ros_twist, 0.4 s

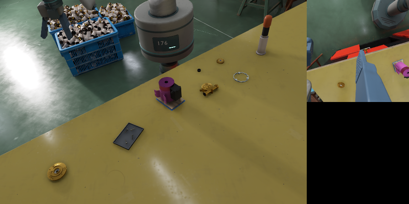R 443 -402 302, -2 1 -100, 2 100 1, 90. Base. Camera 1356 32 781, -70 -10 -71, -1 99 -13

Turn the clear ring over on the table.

twist: {linear: {x: 0.011, y: 0.215, z: -0.053}, angular: {x: 0.12, y: 0.26, z: -0.15}}
gripper: {position: 0.078}
cmd_vel: {linear: {x: 0.000, y: 0.000}, angular: {z: 0.000}}
